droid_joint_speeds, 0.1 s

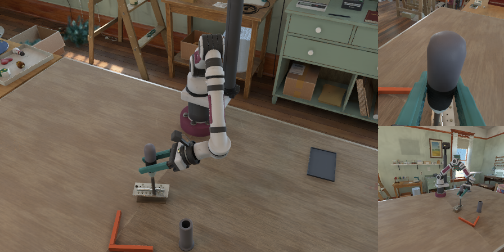R joints -32 43 97 -92 93 -67, 439 21 946, 31 -85 -43, -94 -34 -1, 34. Camera 989 457 1718, -66 -34 -67, -45 89 -1

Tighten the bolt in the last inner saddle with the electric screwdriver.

[-0.02, -0.08, -0.01, 0.00, 0.06, -0.10, 1.00]
